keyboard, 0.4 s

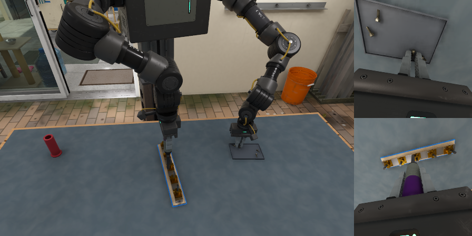R -27 583 561, 0 100 0, -25 0 97, 31. L 309 762 723, 0 100 0, -100 0 2, 11. Camera 777, 1 64 77, 100 -1 0

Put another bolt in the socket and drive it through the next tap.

R> f9 s1 x31 L> x11
